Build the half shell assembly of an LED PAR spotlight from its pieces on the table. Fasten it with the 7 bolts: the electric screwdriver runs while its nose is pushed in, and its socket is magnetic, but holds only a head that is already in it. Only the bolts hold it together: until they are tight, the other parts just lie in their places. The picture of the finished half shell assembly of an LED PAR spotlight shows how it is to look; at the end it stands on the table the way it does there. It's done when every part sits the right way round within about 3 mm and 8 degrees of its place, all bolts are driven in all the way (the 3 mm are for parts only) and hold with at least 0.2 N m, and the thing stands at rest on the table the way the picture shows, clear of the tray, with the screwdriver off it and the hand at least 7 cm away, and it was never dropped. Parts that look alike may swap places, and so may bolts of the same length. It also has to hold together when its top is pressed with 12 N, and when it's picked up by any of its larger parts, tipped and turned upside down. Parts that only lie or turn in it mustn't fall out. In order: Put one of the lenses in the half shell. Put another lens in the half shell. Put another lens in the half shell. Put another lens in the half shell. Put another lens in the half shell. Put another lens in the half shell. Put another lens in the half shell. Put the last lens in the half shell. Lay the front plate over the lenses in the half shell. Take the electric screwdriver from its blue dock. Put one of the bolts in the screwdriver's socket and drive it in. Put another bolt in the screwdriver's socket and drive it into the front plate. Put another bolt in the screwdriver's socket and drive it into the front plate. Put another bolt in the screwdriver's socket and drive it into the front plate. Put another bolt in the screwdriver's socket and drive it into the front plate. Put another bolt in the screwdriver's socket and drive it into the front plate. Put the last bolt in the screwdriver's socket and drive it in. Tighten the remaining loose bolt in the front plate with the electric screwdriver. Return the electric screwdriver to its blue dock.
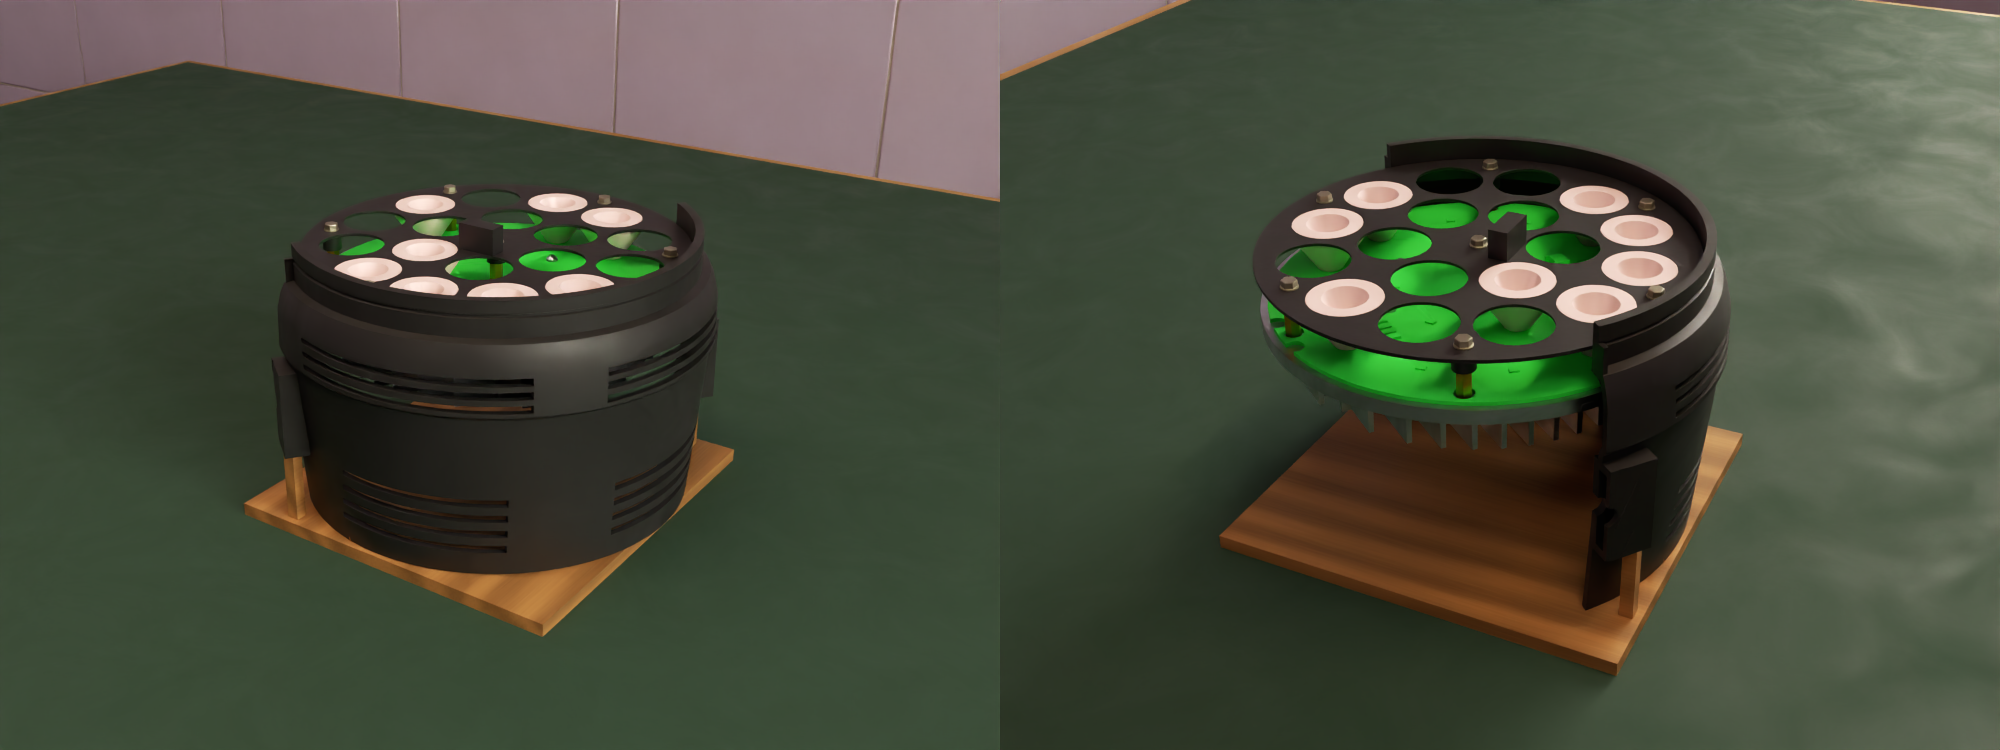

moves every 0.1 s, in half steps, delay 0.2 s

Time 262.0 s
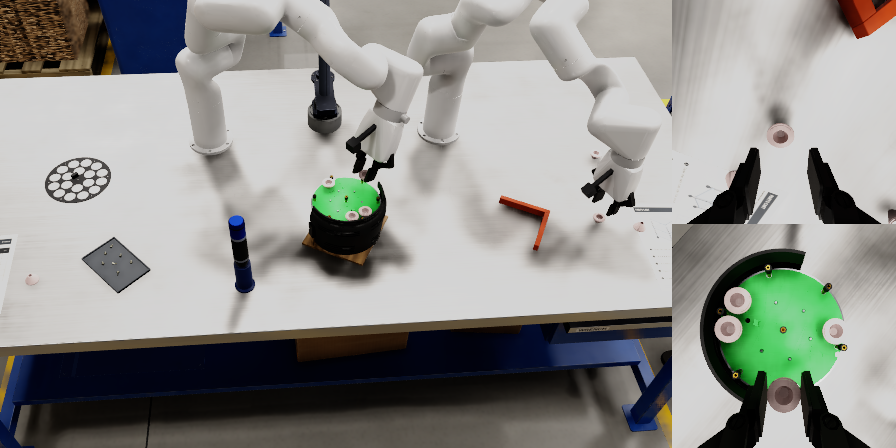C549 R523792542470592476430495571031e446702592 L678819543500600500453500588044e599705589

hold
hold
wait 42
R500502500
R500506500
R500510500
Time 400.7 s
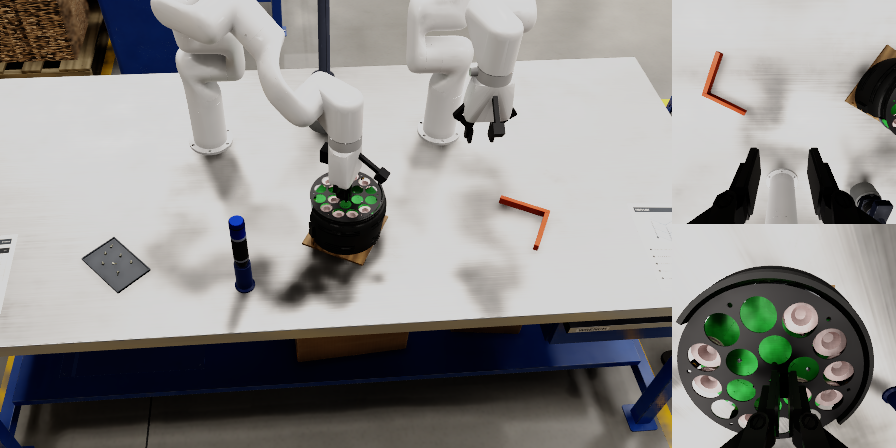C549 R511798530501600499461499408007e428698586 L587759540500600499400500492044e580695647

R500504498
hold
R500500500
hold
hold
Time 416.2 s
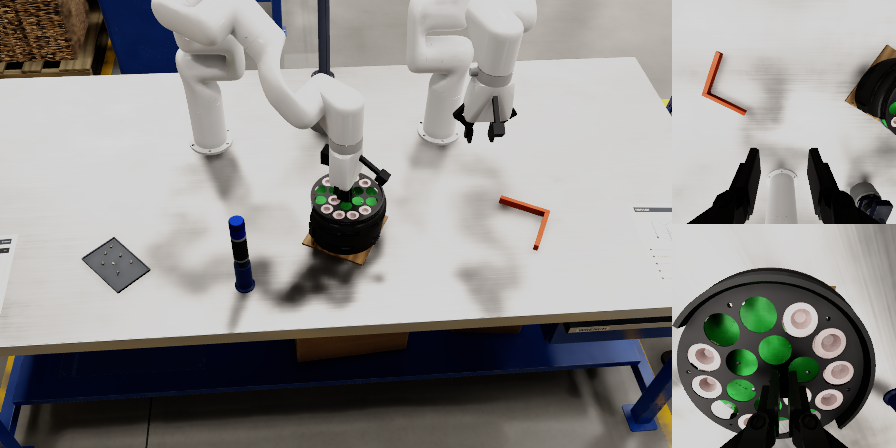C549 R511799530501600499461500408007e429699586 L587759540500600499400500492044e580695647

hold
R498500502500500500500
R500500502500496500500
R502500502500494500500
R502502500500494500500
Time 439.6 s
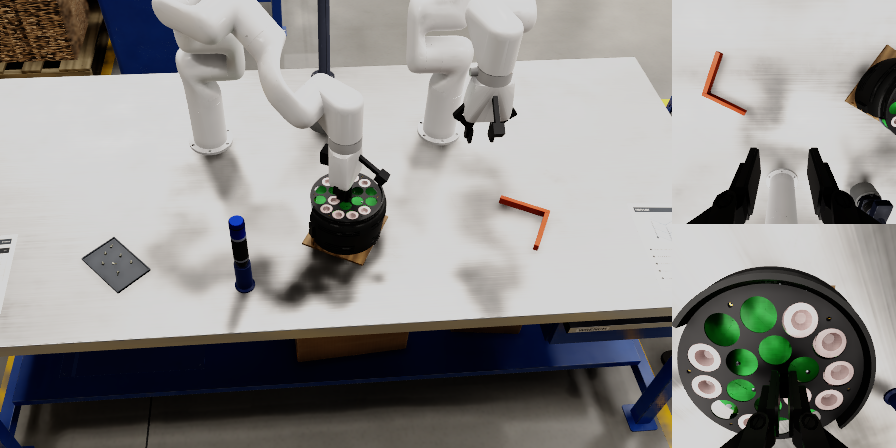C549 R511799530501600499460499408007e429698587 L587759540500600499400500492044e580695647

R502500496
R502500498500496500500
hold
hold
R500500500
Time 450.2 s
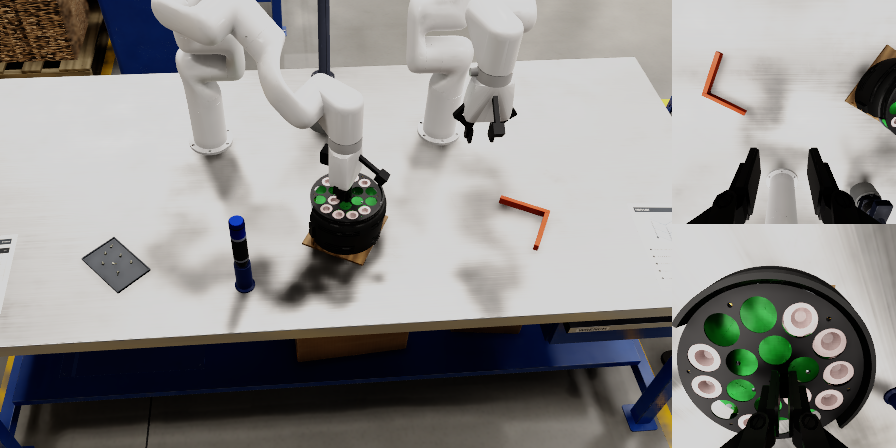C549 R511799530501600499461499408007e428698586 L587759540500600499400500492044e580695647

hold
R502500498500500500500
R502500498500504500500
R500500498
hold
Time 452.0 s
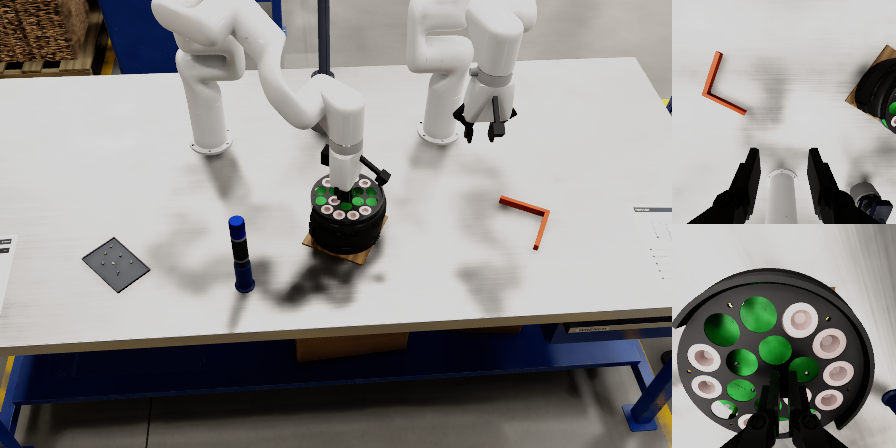C549 R511799530500600499462499407007e428699585 L587759540500600499400500492044e580695647

hold
hold
hold
R500502500500502500500
R500502500500504500500
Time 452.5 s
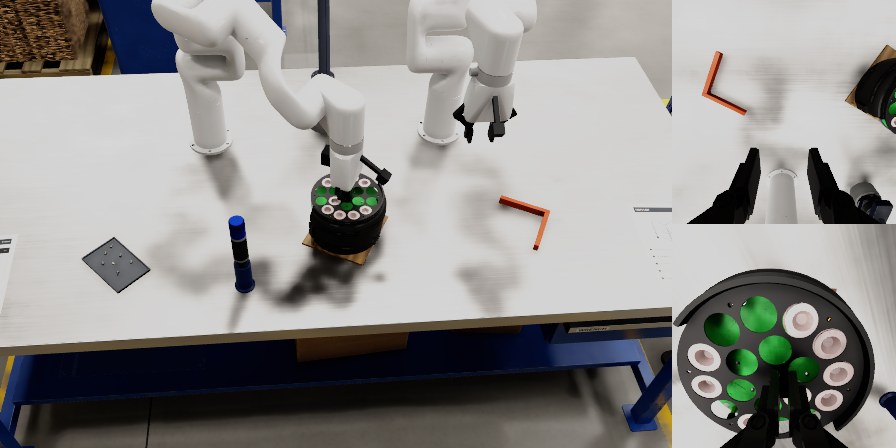C549 R511799530500600499464499407007e429699585 L587759540500600499400500492044e580695647

R500500502500506498500
R500500502500506498500
R500500500500506500500
R500500498500506500500
R500500500500506500500
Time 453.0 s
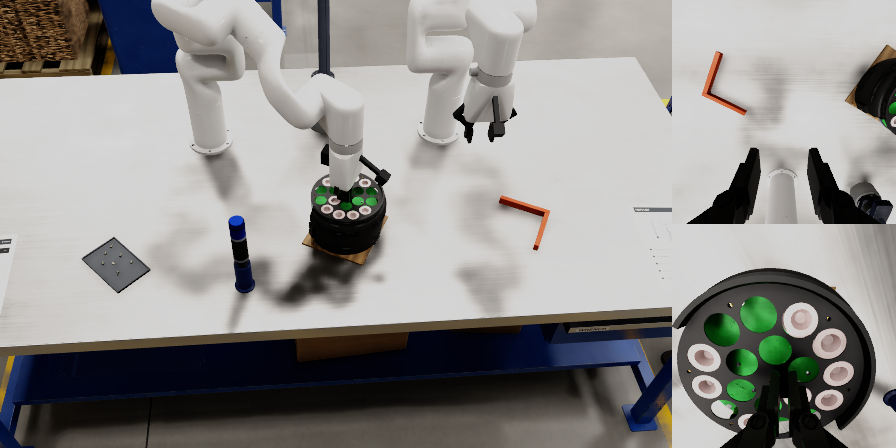C549 R511799530501600499460500408007e429699586 L587759540500600499400500492044e580695647

R500500500500506500500
hold
hold
R500500500500498500500
R500500500500496500500
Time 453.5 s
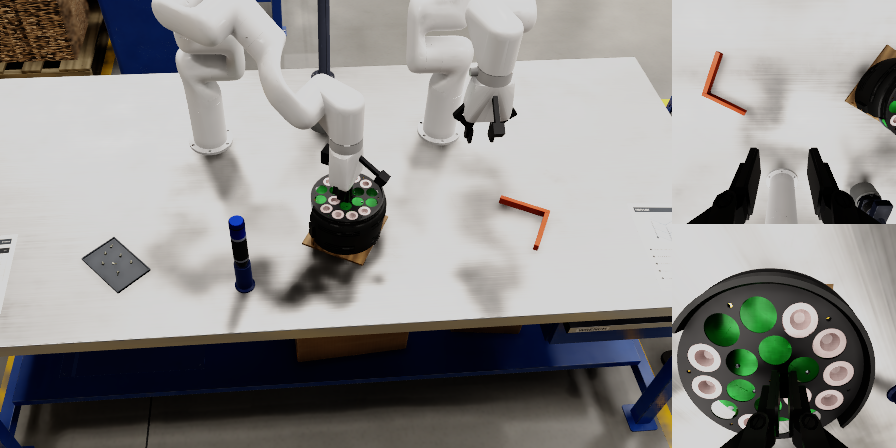C549 R511799530500600499457499410007e429699586 L587759540500600499400500492044e580695647

R502502498500494500500
R500500498500492500500
R500500500
R500500500500496500500
R498500502
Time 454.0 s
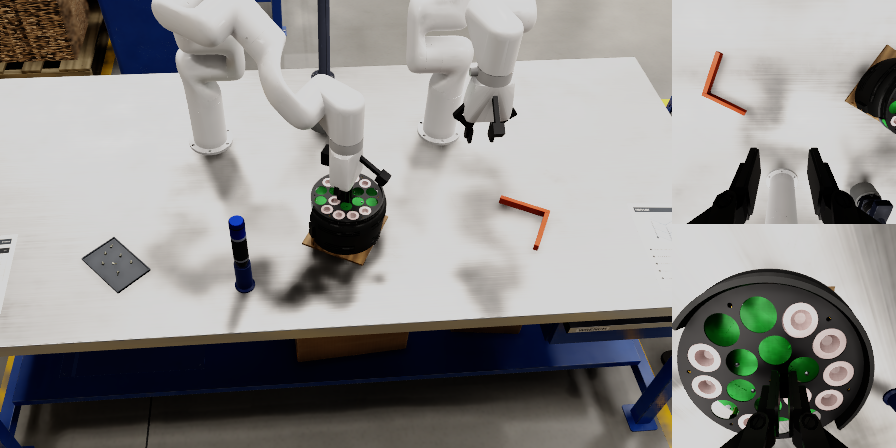C549 R511799530500600499461499408007e429699585 L587759540500600499400500492044e580695647

R498500504
R500500504500502500500
R500500502500504500500
R502500502500504500500
R502500500500504500500
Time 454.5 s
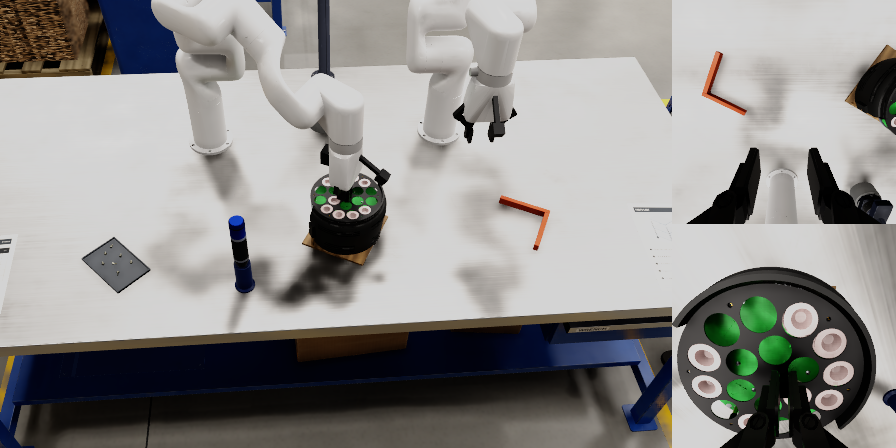C549 R511799530501600499461499408007e428699586 L587759540500600499400500492044e580695647

R502500498
hold
R500500496500498500500
hold
R498500498500500500500
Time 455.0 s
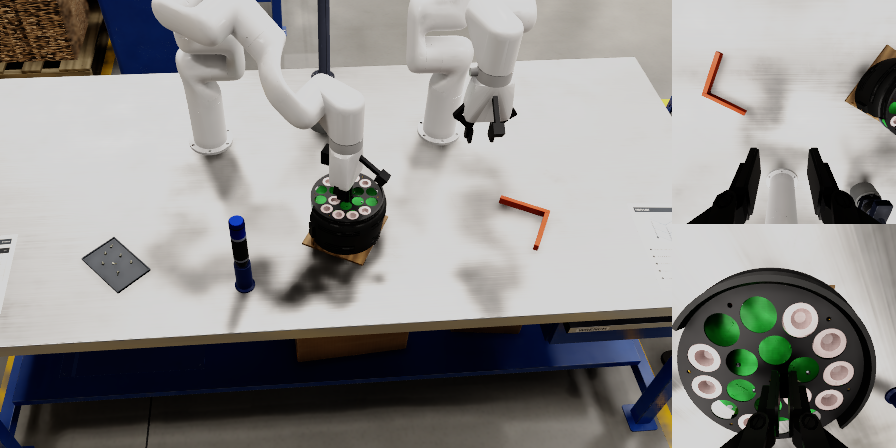C549 R511799530500600499460499408007e429699586 L587759540500600499400500492044e580695647

R498500502500502500500
hold
R498500502
R500502502500498500500
R500502502500496500500
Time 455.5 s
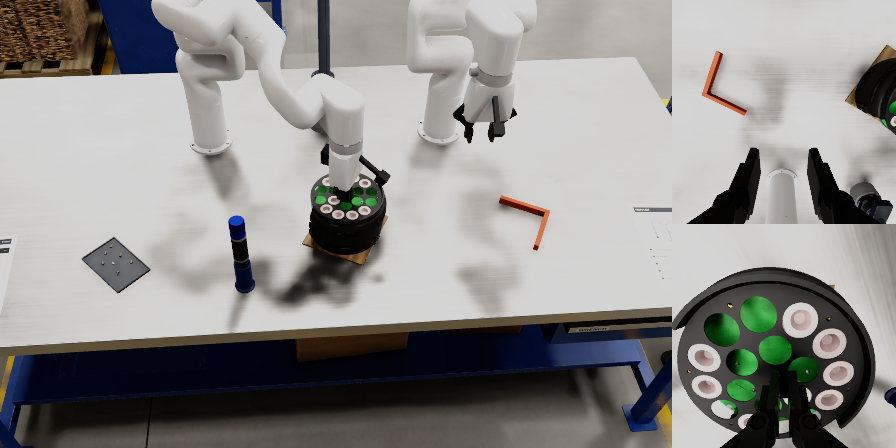C549 R511799530500600499459499409007e429699586 L587759540500600499400500492044e580695647

R502502500500494500500
R502502500
R502502498
hold
R500500498500500500500
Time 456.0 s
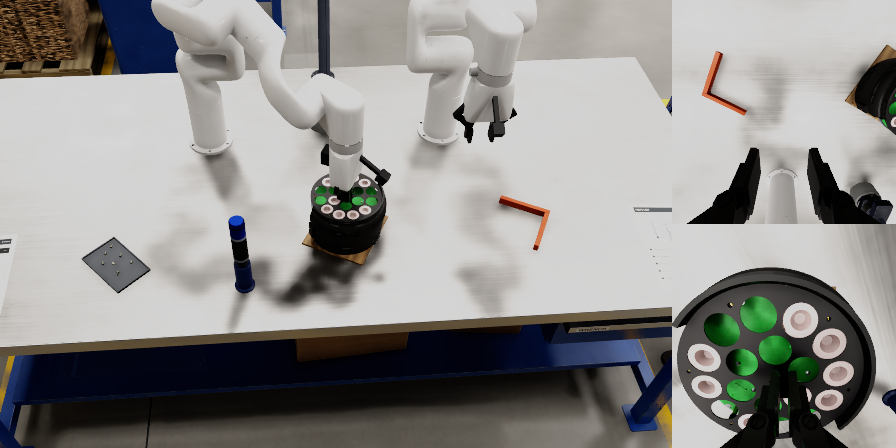C549 R511799530500600499462499408007e429699586 L587759540500600499400500492044e580695647

R500500500500502500500
hold
R500502500500502500500
hold
hold
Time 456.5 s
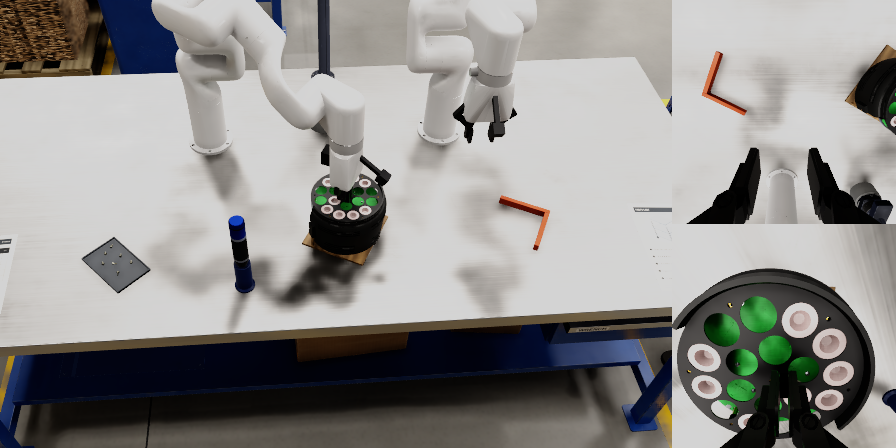C549 R511799530500600499461499408007e429699585 L587759540500600499400500492044e580695647

hold
hold
hold
hold
hold
hold
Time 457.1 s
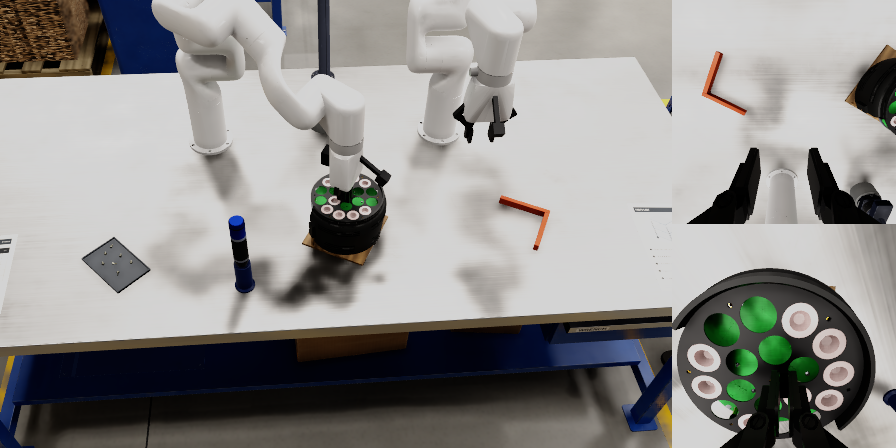C549 R511799530500600500461500408007e429699585 L587759540500600499400500492044e580695647

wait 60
R500500500
R500498502
hold
hold
hold
hold
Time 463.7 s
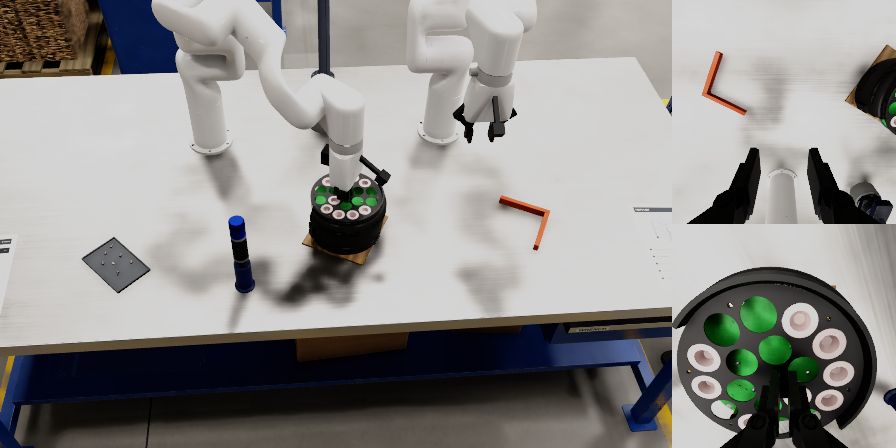C549 R511799530500600499461499408007e429699586 L587759540500600499400500492044e580695647

R500500498
hold
R500500498
hold
hold
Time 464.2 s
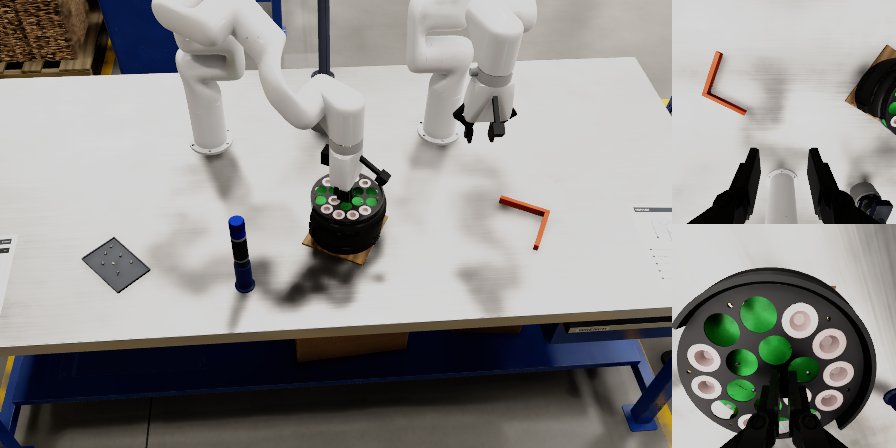C549 R511799530500600499461500408007e429699585 L587759540500600499400500492044e580695647

R502500498500500498517
hold
R500500500
hold
hold
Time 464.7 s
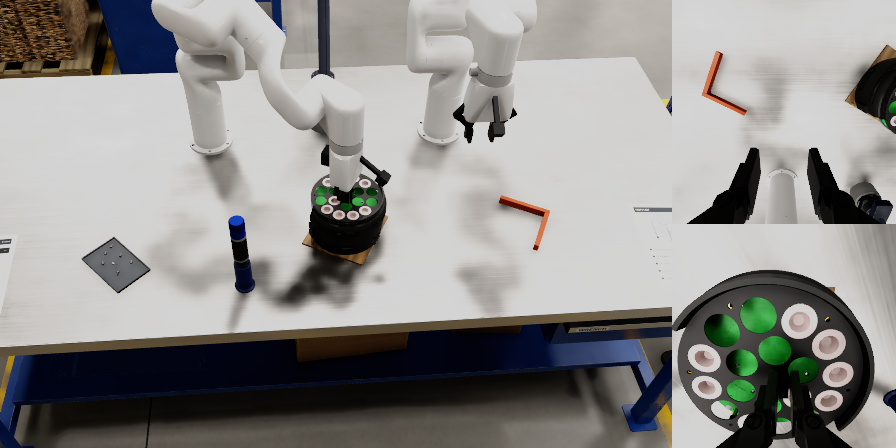C549 R511799530501600500461500408020e429699585 L587759540500600499400500492044e580695647

hold
R500498500
R500492500
R500482502
R496468504
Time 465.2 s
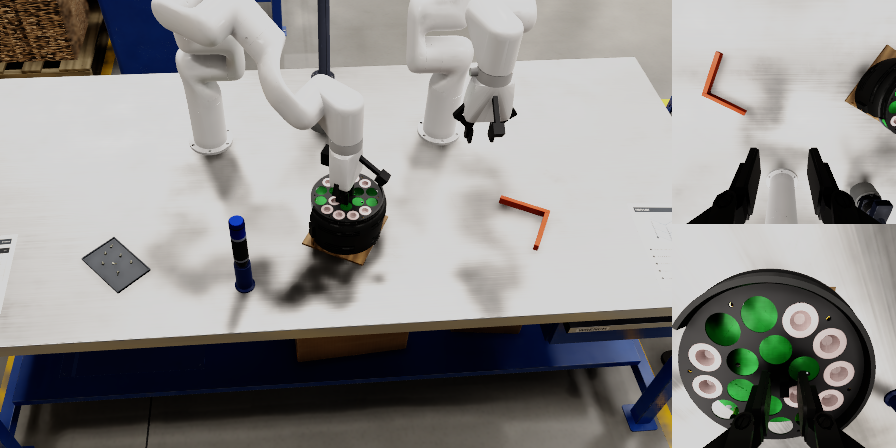C549 R511799530501600500461500408025e428699586 L587759540500600499400500492044e580695647

R488458505
R477452508
R475456512
R479466510
R484478505
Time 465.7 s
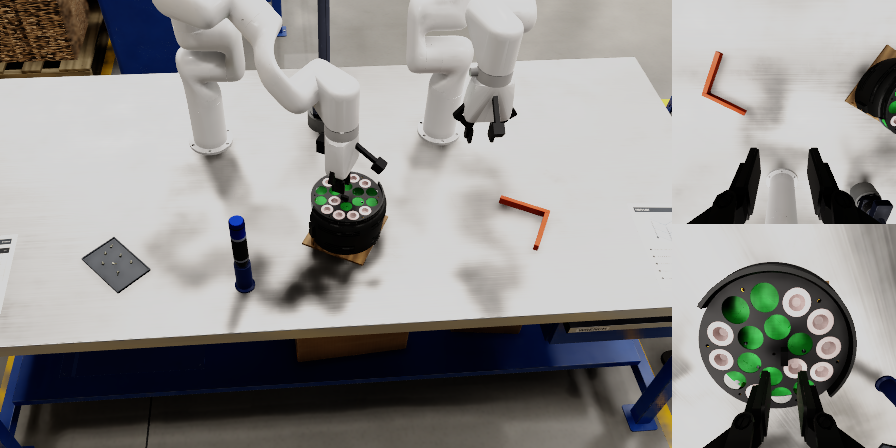C549 R508788532501600499461500408025e427695596 L587759540500600499400500492044e580695647

hold
hold
hold
hold
hold
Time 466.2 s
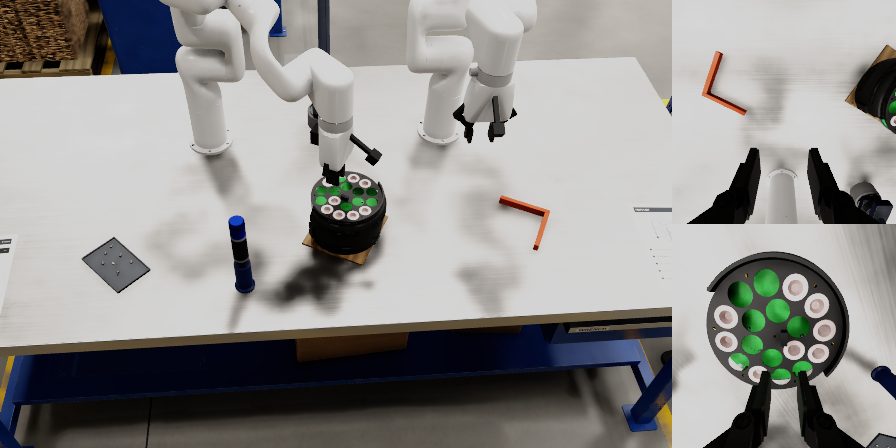C549 R505785532501600499461500408025e427694599 L587759540500600499400500492044e580695647

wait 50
R498500500
R492496495500496496500
R481492488501492490503
R466484477504486480500
R453476468504478472507
R439462459505474464500
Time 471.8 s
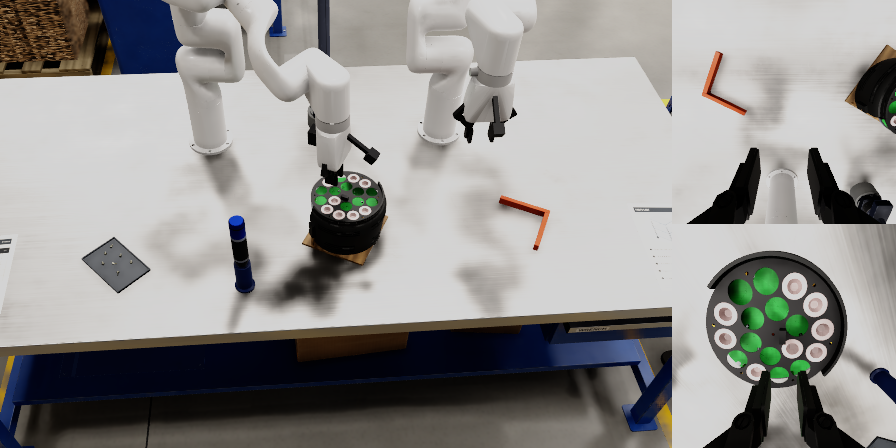C549 R503784531506600500464502407025e426693604 L587759540500600499400500492044e580695647

R432450454505470460503
R426442452504472456500
R429440456502474456503
R432438454500476456500
R432436454500478456503
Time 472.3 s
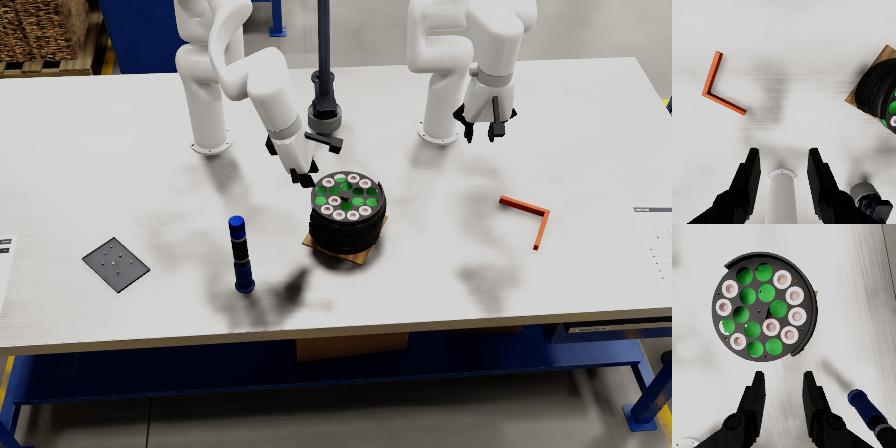C549 R487773520537593508490513401037e424692611 L587759540500600499400500492044e580695647

R428438452502482456500
R428438452502484456503
R424444449502484454500
R420450447500486452504
R416464445502490448500
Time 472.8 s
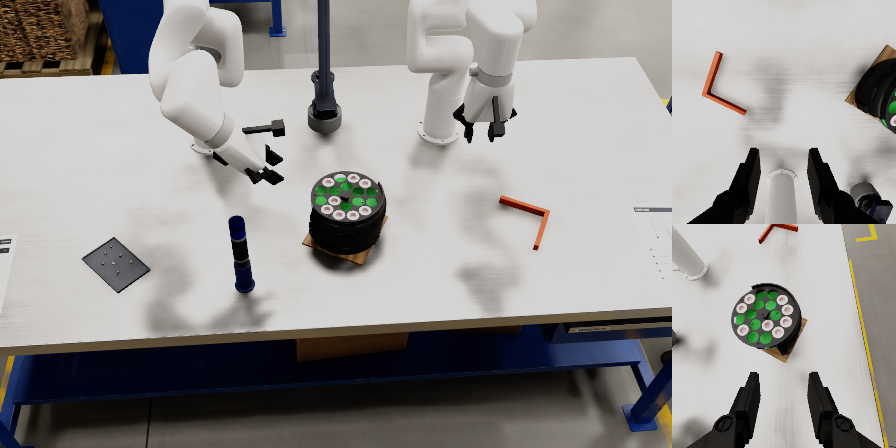C549 R469757508567572516512510401046e418693601 L587759540500600499400500492044e580695647

R420476447502490448503
R420498449504492450500
R422516449504494452503e423556409
R428544452506496456500
R437564459507498462500
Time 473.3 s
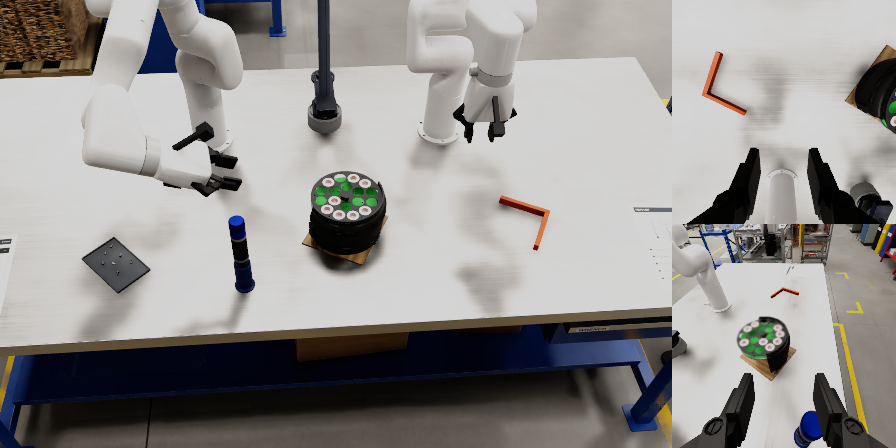C549 R448750494590538522523502403056e403702579 L587759540500600499400500492044e580695647

R451578466507498468500
R456590472506500472503
R468596479506500478500
R473600484503500484500
R483600489503500490500
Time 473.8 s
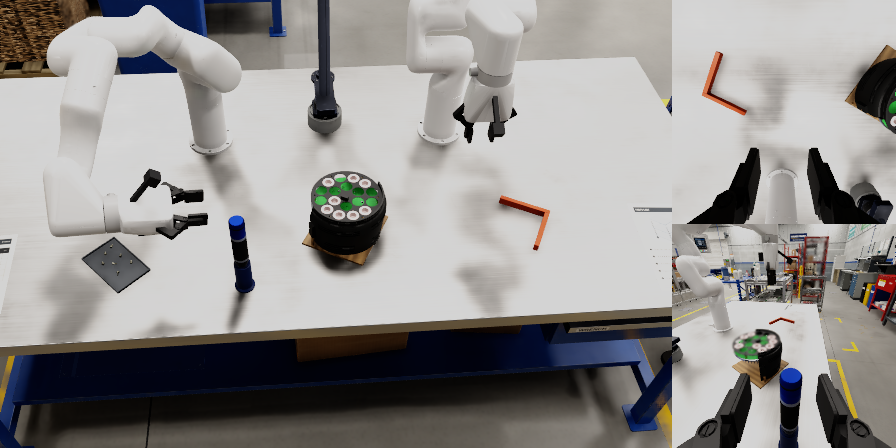C549 R434768484597509524524499403061e388722562 L587759540500600499400500492044e580695647

R491602491503500492500
R502592496502500494500
R510576499500500496500
R516554501
R520542506
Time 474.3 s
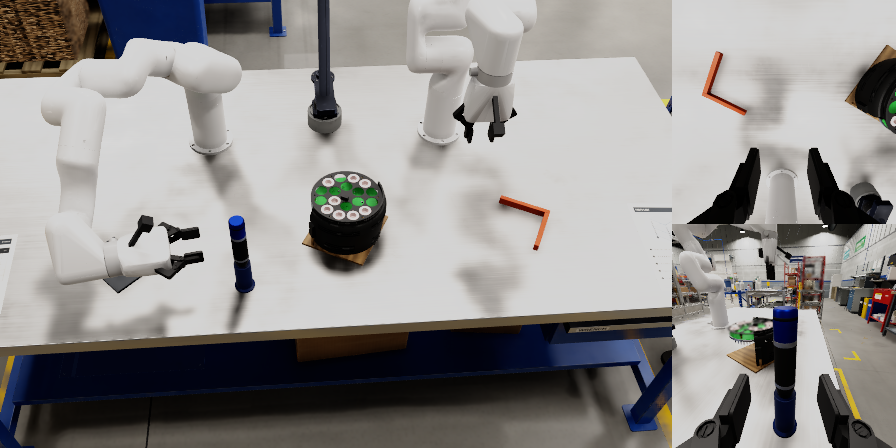C549 R431794482597500525525499403061e384739553 L587759540500600499400500492044e580695647

R518522505
R514510505
hold
hold
R500500500
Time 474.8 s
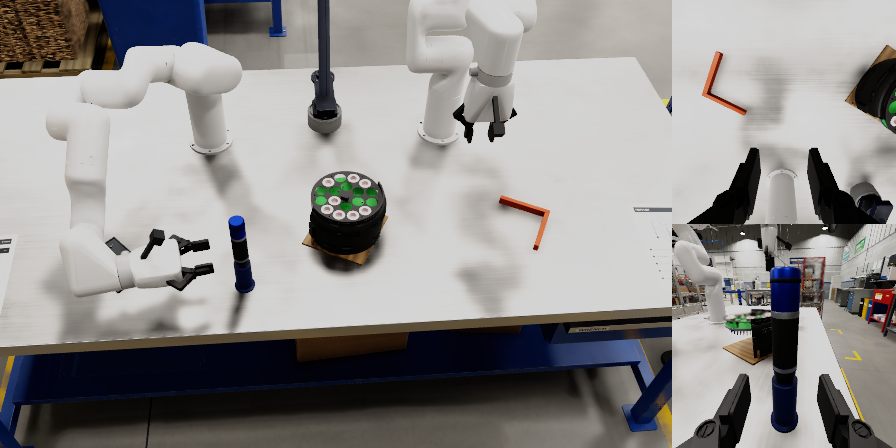C549 R435801483597500525525499403061e385740552 L587759540500600499400500492044e580695647

hold
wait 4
R506500501
R514500503
R530500507
R541500510500500500496
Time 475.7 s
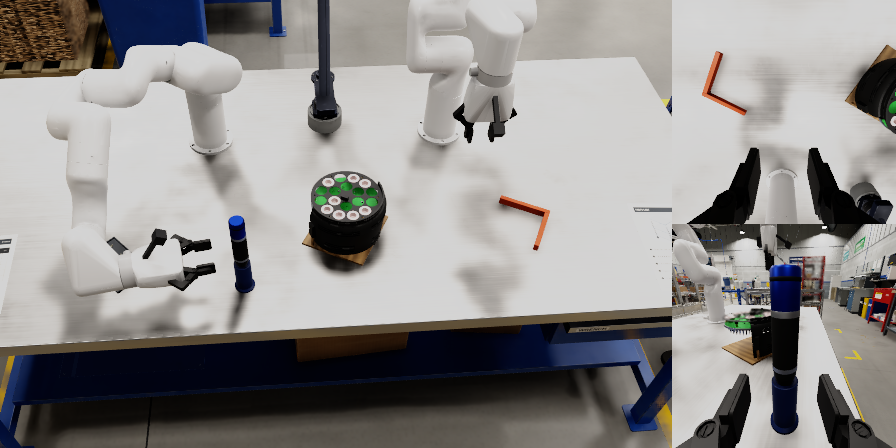C549 R437801484597500525525499403061e385740552 L587759540500600499400500492044e580695647

R549498512
R551498512500500500491
R549498512
R547502512
R535500509
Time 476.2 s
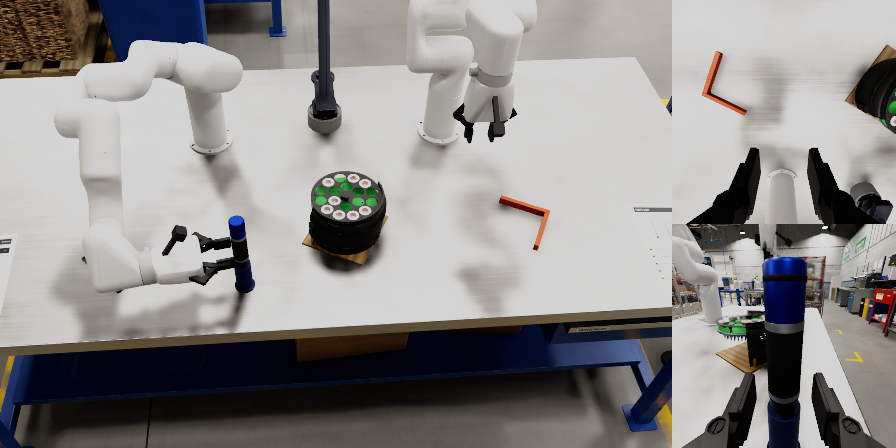C549 R448801486597500525525499403052e389735553 L587759540500600499400500492044e580695647

R526500506
R510500503
R504498500500500500503
R500500500500500500503
R500500500500500500460
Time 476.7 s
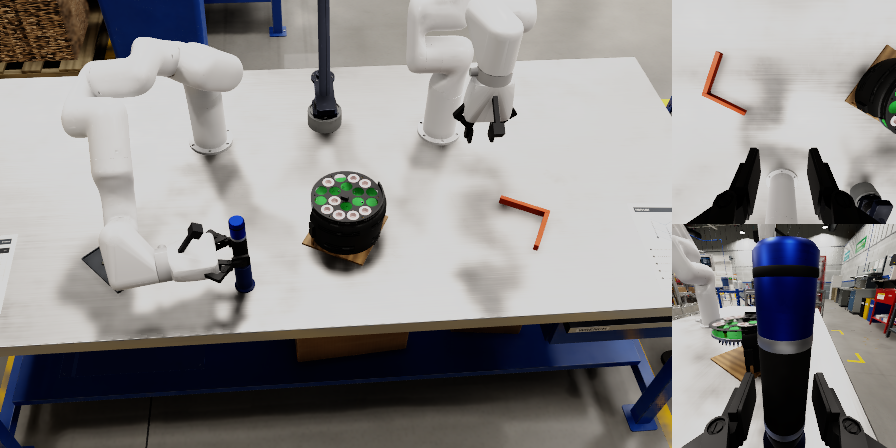C549 R454801488597500525525499403052e391733553 L587759540500600499400500492044e580695647

R500500500500500500460
R500500500500500500460
R500500500500500500460
R498500500500500500460
hold
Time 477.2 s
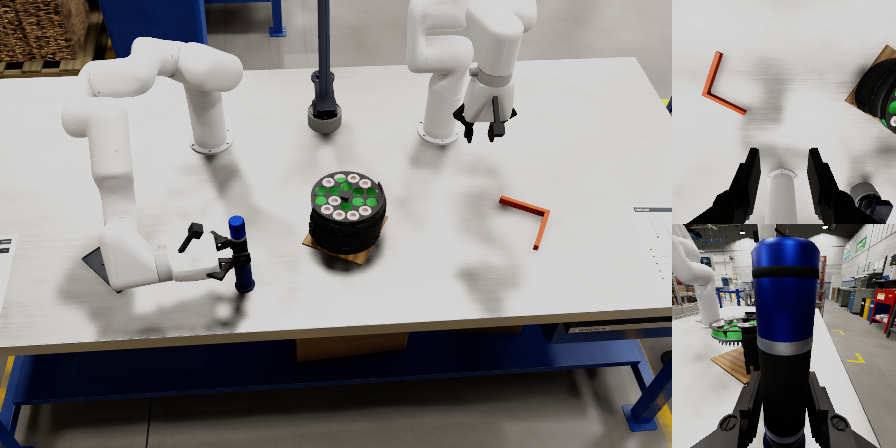C549 R454801488597500525525499403035e391733553 L587759540500600499400500492044e580695647

hold
hold
hold
hold
hold
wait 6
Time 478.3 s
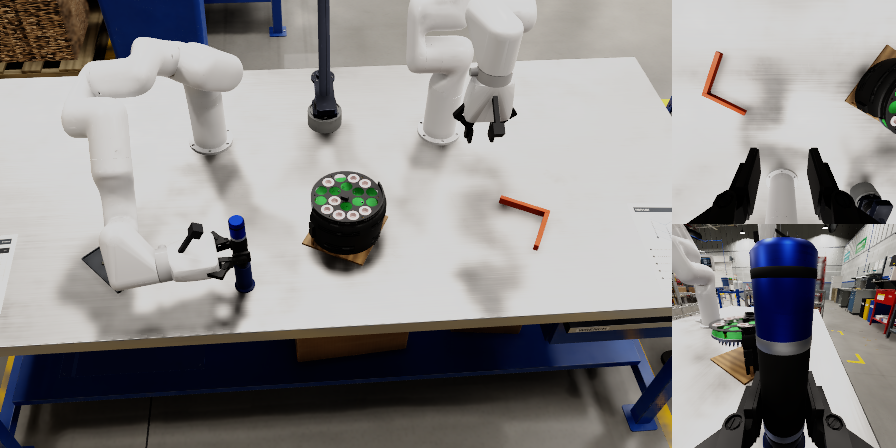C549 R454801488597500525525499403034e391733553 L587759540500600499400500492044e580695647

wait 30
R498496500 L493498493500496502500
R498490500 L485494487499492506503
R498476500 L470488473499484512500
R498460500 L459480462501478516506
R500444500e511468515 L440476451502470522500
R502434500 L431470440502464526500
R504424500 L425468435504462528503
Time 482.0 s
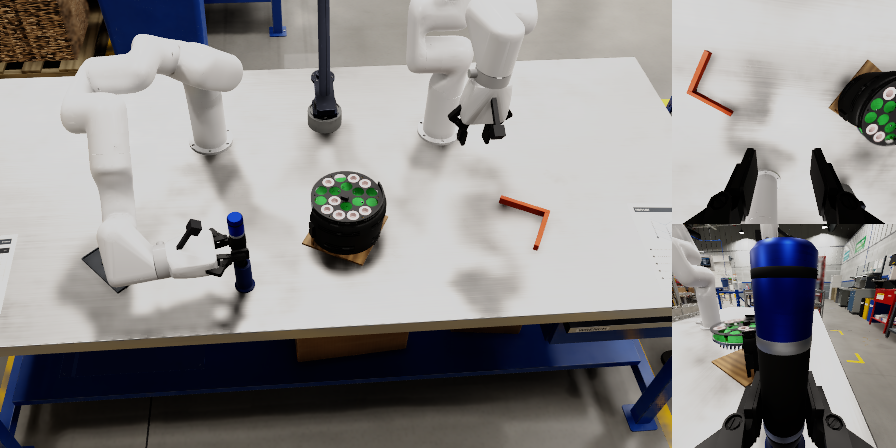C549 R453796488597500524524499403034e391729555 L580756534491600499403491479050e581693640

R508420501 L423468435507462531506
R524422504500500500500 L423470435509462531500
R540438507502500502500 L425470433509462531500
R561458509503500506500 L420468431511462533503
R581476513503502510500 L422468431513464531505
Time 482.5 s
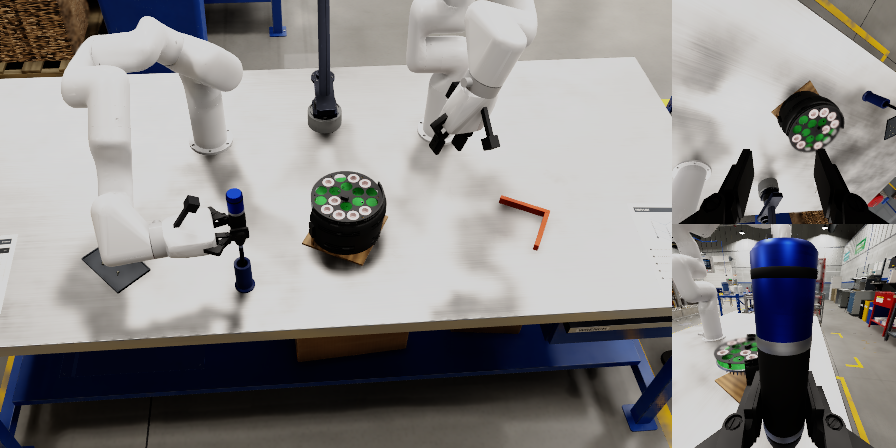C549 R457777488597501524525499403034e395718562 L561748517467594497421470447056e581692624

R601492517501502516500 L427478438516468527500
R607500515498506522500 L432488446514472525500
R615502518497506530500 L439502459510478521500
R613508518495508536500 L446512471507486515500
R607508513490512541500 L459524485503492508500
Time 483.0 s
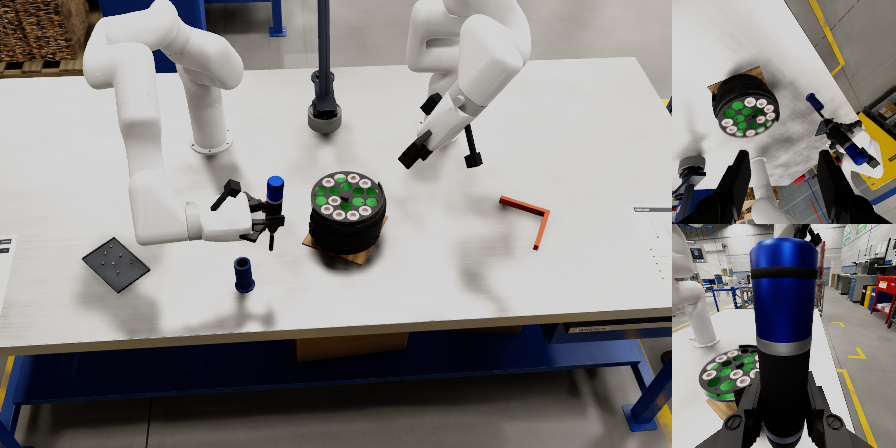C549 R480773492596513523522504403034e407709568 L542743501446584496449463423061e581694609

R603510513486512543500 L472528494500496504504
R595508512486512543500 L484522499
R578510509487512539500 L488514501
R554506503490510529500
R538502503492506519500 L498504502500500500497
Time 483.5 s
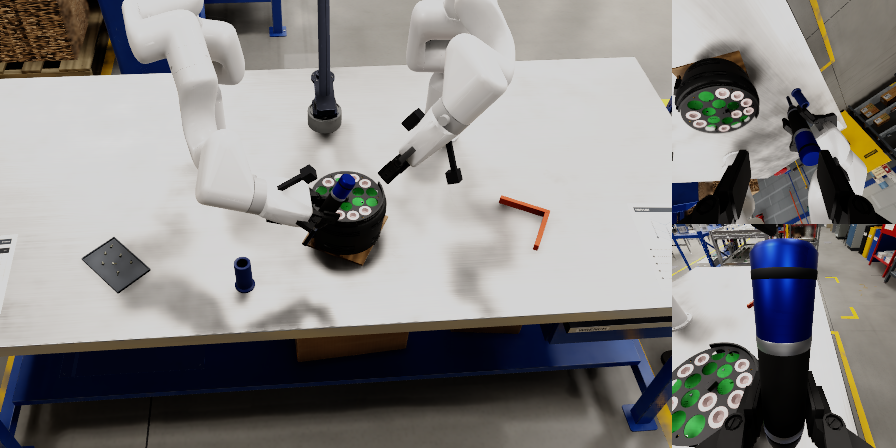C549 R507777496587548512513503401034e420701579 L533748498442581495455462420065e580695607

R514500497495504510500
hold
hold
hold
hold
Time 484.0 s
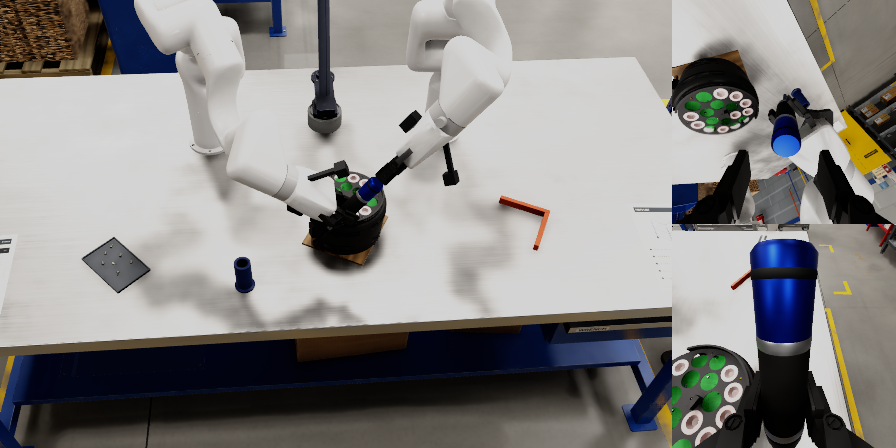C549 R513777496581559507509499400034e423700580 L533749498442581495455462419062e580695608

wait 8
L496504500
L492510497500500500503
L484520499
L478526496500500500495
L472534498
L470540497500500500487
